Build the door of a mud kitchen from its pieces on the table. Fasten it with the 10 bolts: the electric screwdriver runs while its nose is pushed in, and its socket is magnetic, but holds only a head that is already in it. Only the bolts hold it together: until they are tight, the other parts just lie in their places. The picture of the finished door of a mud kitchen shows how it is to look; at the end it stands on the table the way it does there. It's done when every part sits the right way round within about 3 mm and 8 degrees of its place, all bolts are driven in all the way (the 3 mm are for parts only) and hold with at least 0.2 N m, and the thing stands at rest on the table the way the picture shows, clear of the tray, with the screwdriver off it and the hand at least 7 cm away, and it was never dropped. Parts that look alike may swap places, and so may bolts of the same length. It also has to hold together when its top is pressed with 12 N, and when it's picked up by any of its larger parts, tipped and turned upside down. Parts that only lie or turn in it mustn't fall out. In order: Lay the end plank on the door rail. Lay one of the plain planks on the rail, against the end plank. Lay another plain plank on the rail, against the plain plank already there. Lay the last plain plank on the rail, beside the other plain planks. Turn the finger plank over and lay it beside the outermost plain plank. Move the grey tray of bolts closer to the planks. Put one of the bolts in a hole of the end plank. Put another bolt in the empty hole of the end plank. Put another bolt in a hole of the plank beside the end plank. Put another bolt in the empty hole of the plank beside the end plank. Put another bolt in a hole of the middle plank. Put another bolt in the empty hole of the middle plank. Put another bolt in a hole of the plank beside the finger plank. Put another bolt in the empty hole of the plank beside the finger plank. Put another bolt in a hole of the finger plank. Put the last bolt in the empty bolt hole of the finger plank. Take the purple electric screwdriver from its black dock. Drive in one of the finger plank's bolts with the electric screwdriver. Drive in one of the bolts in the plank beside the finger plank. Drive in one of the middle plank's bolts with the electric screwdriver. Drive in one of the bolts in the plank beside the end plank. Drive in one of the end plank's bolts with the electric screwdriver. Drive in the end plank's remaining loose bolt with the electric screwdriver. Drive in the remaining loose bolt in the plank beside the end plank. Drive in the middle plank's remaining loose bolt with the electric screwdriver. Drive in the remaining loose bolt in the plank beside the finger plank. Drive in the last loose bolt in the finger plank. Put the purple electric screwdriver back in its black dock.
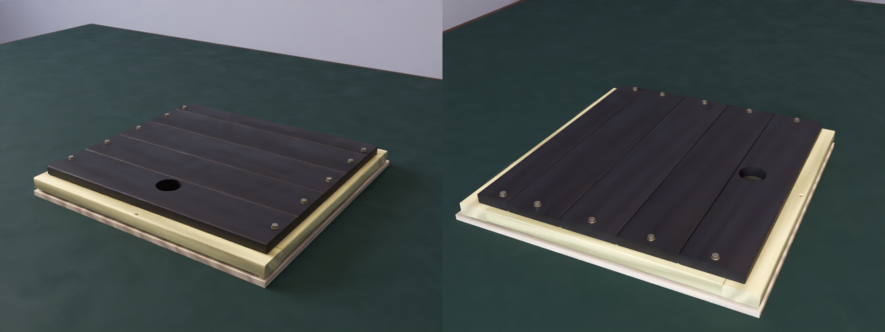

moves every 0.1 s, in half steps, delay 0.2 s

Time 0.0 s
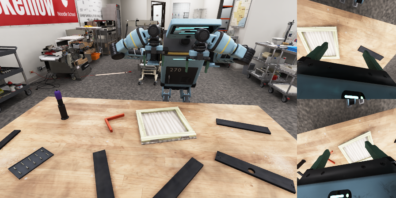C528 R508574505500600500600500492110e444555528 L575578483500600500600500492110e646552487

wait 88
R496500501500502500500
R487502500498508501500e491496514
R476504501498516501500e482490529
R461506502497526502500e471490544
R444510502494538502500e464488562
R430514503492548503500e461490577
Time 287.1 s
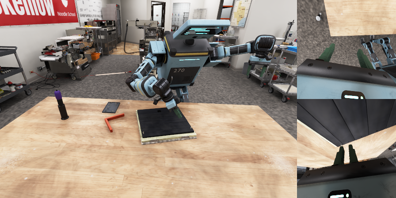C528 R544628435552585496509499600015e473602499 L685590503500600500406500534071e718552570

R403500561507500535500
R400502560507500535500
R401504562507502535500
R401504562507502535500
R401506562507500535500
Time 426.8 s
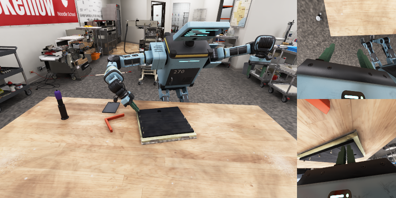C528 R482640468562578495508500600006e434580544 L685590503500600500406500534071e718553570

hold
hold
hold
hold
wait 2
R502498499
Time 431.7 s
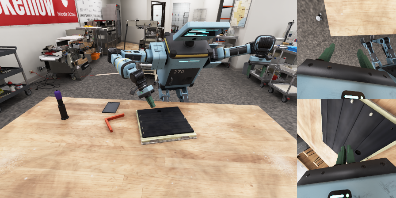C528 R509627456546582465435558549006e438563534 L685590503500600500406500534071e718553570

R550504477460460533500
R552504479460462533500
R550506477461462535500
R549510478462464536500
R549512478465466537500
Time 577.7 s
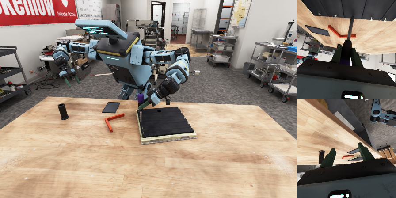C528 R351625538551579465557500582070e303563630 L486615438423564506492500400029e556557504

hold
L500510500
L500512500
hold
hold
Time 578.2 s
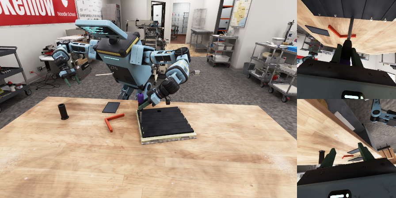C528 R351625538551579465557500582070e303563630 L486615438423564506492500400029e556557504

hold
hold
hold
hold
hold
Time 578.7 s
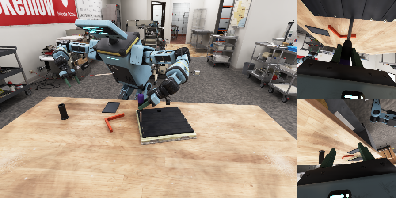C528 R351625538551579465557500582070e303563630 L487616438423564506492500400029e556558504

Le496500495
L500512500
hold
hold
hold
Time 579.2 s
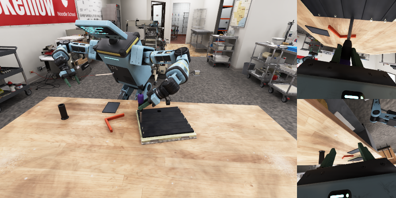C528 R351625538551579465557500582070e303563630 L487616438423563506492500400029e555557504

L498512501
hold
hold
hold
L500512500
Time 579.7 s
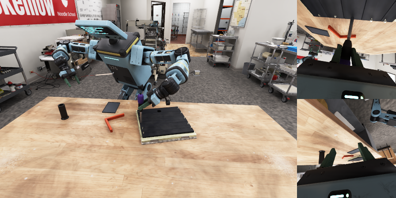C528 R351625538551579465557500582070e303563630 L486616438423564506492499400029e555557504

hold
hold
hold
hold
hold
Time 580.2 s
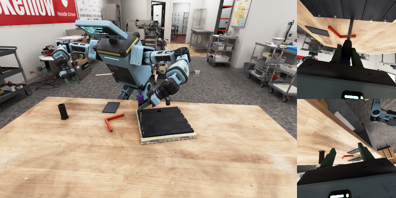C528 R351625538551579465557500582070e303563630 L487616438423564506492500400029e555557504

hold
hold
hold
Le490484490
L500512500e490484490
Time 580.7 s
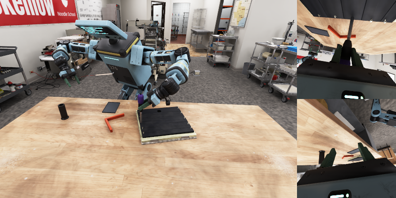C528 R351625538551579465557500582070e303563630 L486616438423564506492500400029e555557504

hold
L498508501
L498506501
L498500501
L500494500
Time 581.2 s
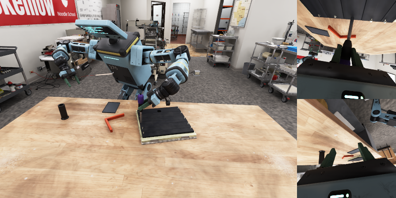C528 R351625538551579465557500582070e303563630 L486616438423564506492500400029e554555503

L500486500
L497480500
L494470499
L490474497
L479480488
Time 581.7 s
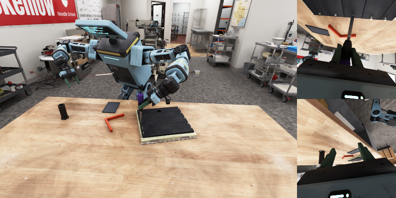C528 R351625538551579465557500582070e303563630 L486614438423564506492500400029e554553503

L468484481
L465488474
L466490468501500502500
L482496463
L499498458
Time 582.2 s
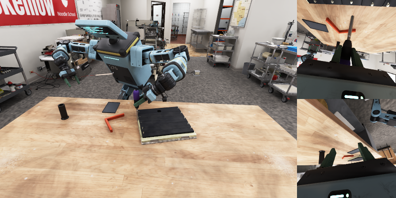C528 R351625538551579465557500582070e303563630 L480608434423564506492500400029e552555500

L519498463
L538502471
L546506481
L543506490
L530504497
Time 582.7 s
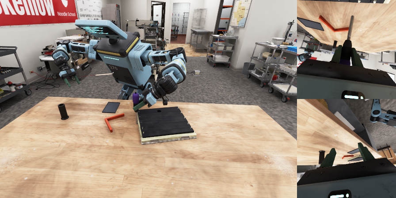C528 R351625538551579465557500582070e303563630 L482609425423563506492501400029e546556493

L516504498
L506502498
hold
hold
hold
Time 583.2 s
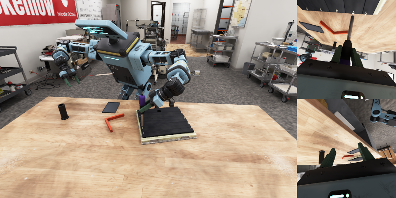C528 R351625538551579465557500582070e303563630 L489610423423563506492500400029e547558493

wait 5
L501500502
L500504503
L498506501
L500508500
L500508500
L500508500
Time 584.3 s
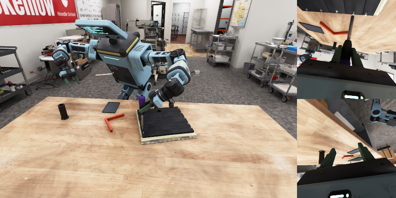C528 R351625538551579465557500582070e303563630 L489611423423563506492500400029e547558494

L500508500
L500508500
L500498500
L501498502
hold
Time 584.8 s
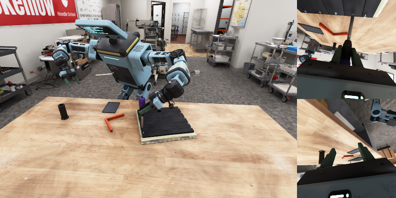C528 R351625538551579465557500582070e303563630 L489613423423564506492500400029e547559493

hold
hold
hold
hold
L498502501
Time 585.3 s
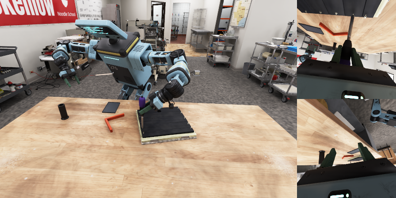C528 R351625538551579465557500582070e303563630 L489613423423563506492500400029e547559493

L498506501
L501512502
L503512500
hold
L500510500
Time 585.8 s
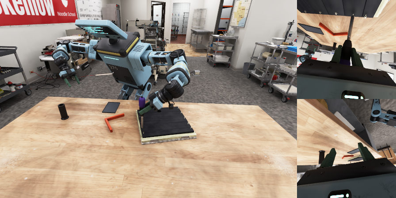C528 R351625538551579465557500582070e303563630 L489614423423563506492500400029e547559493

L498512501
hold
L501510502
L501510502
L501512502
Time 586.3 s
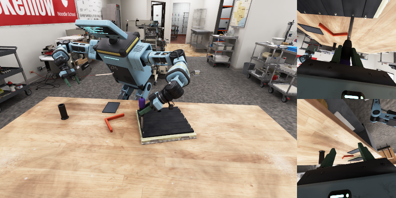C528 R351625538551579465557500582070e303563630 L489614423423563506492500400029e546559493

hold
hold
L500512500
hold
hold
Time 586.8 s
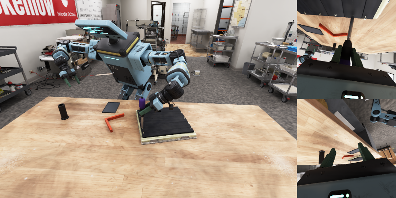C528 R351625538551579465557500582070e303563630 L489615423423563506492500400029e546559493

hold
L500512503
hold
hold
hold
